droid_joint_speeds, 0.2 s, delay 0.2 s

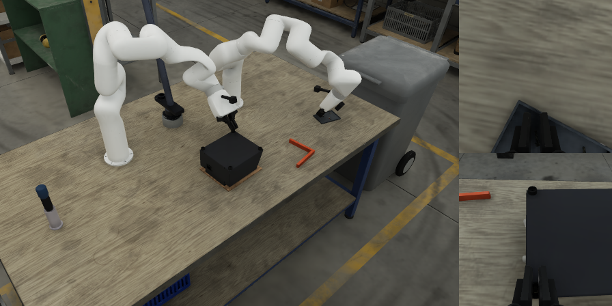R joints 46 8 25 132 -74 51 125, 349 80 148, 76 -1 -65, 1 -100 2, 6. L joints 10 47 -49 102 23 71 141, 440 598 32, -44 -7 -90, -17 99 1, 9. Camera 1377 -847 1172, -57 50 -65, 66 75 1

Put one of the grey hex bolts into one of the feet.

[0.00, 0.00, 0.00, 0.00, 0.00, 0.00, 0.00, 0.76, 0.00, 0.00, 0.00, 0.00, 0.00, 0.00, 0.00, 1.00]
